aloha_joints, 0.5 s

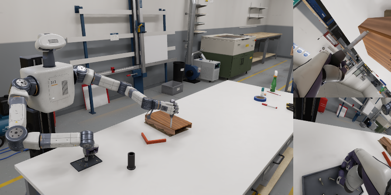R joints 56 36 -70 86 103 -82 -78, 458 -112 2, -10 0 -99, -51 86 6, 1, tips 18 35 107, 19 58 108, 7 44 74, -10 41 66, -21 39 60. L joints 60 44 -65 78 -11 -66 -9, 736 465 189, 29 95 -8, -94 30 18, 0, tips 35 -64 103, 20 -38 67, 6 -36 68, -9 -31 66, -21 -29 65. Torso joints 631. Base. Camera 1391 -1005 815, -50 80 -33, 85 53 3
[1.052, 0.774, -1.132, 1.360, -0.189, -1.146, -0.158, 0.00, 0.035, -0.064, 0.103, 0.020, -0.038, 0.067, 0.006, -0.036, 0.068, -0.009, -0.031, 0.066, -0.021, -0.029, 0.065, 0.969, 0.633, -1.215, 1.505, 1.805, -1.427, -1.355, 0.01, 0.018, 0.035, 0.107, 0.019, 0.058, 0.108, 0.007, 0.044, 0.074, -0.010, 0.041, 0.066, -0.021, 0.039, 0.060, 0.631, 0.000, 0.000, 0.000]

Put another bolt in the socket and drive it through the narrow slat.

[1.053, 0.776, -1.130, 1.364, -0.182, -1.147, -0.160, 0.00, 0.034, -0.066, 0.102, 0.021, -0.045, 0.058, 0.005, -0.044, 0.061, -0.011, -0.041, 0.054, -0.023, -0.040, 0.047, 0.969, 0.639, -1.210, 1.481, 1.809, -1.439, -1.382, 0.01, 0.018, 0.036, 0.106, 0.018, 0.059, 0.107, 0.007, 0.044, 0.074, -0.010, 0.041, 0.066, -0.021, 0.039, 0.060, 0.631, 0.000, 0.000, 0.000]
